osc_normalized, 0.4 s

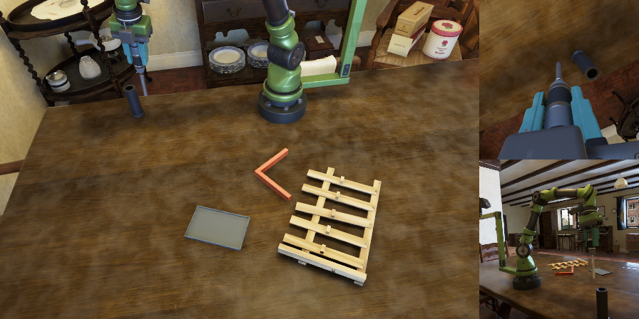R 23 -432 1023, -14 -10 -99, -23 -96 13, 29. Camera 884 -242 1508, -66 6 -74, 14 99 -4

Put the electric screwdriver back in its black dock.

[-0.353, -0.273, 0.081, -0.054, -0.122, -0.344, 1.00]
